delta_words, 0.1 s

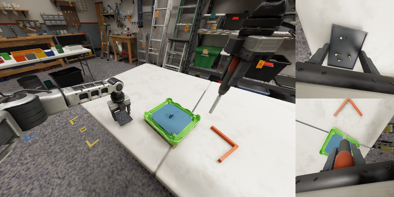R 264 147 292, 0 100 0, -7 0 -100, 35. L -153 444 402, 0 100 0, 81 0 59, 78. Base. Head -6 38. Camera 472, 0 62 79, 100 0 0

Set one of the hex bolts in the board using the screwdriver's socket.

R right 1 up 1 near 1 close 34 L down 10 near 1 tipaway 0 close 6 B500500500 E500500
